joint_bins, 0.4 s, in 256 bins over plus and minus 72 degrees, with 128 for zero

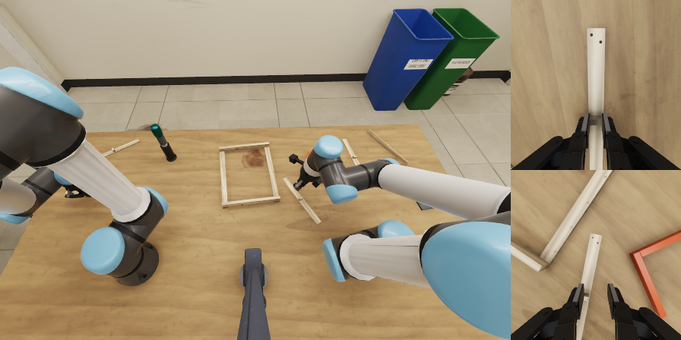R joints 13 -13 149 143 86 152, 327 -206 71, 10 9 -99, 65 -76 0, 34. L joints -63 4 139 143 90 19, 346 681 33, 0 -1 -100, -99 15 0, 17. Camera -91 -2 850, 53 -2 -85, -3 -100 0

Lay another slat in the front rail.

134 124 126 113 133 151 101 128 128 128 128 128 128 0
